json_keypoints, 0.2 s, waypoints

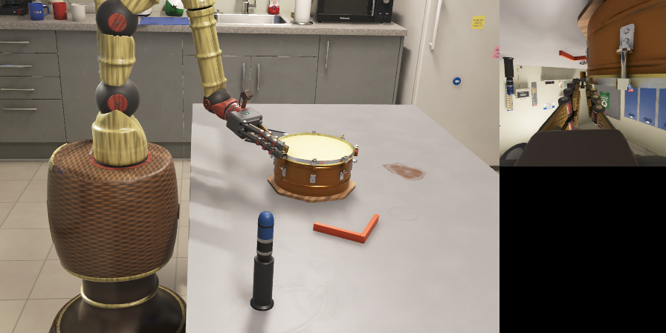R 490 -169 137, 61 -74 -27, 77 64 -3, 11. Base. Camera 264 -1623 694, 9 92 -39, 100 -8 3
{"arm": {"points": [416.5, -79.3, 169.1, 478.0, -178.5, 137.3, 501.6, -158.8, 136.3]}, "base": [0.0, 0.0, 0.000]}

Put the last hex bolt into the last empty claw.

{"arm": {"points": [417.5, -79.6, 169.0, 473.1, -183.6, 137.1, 508.3, -154.2, 135.7]}, "base": [0.0, -0.8, 0.000]}
